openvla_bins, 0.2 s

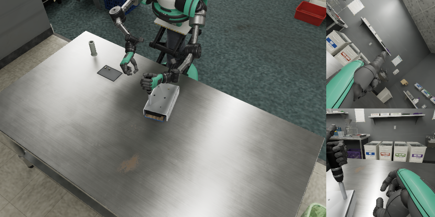R -174 -196 1674, 37 91 20, -64 41 -65, 6, tips 17 32 106, 18 62 107, 6 43 74, -10 40 66, -22 39 59. L -136 -170 1526, -98 -20 1, 14 -63 77, 0, tips 67 -94 80, 22 -42 76, 5 -40 74, -11 -37 71, -27 -39 71. Base. Camera 1349, -1 -63 -77

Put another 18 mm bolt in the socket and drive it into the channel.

128 128 128 128 128 128 15 128 128 128 128 128 128 128 128 128 128 128 128 128 128 128 128 128 128 128 128 128 0 128 128 128 128 128 128 128 128 128 128 128 128 128 128 128 128 128 128
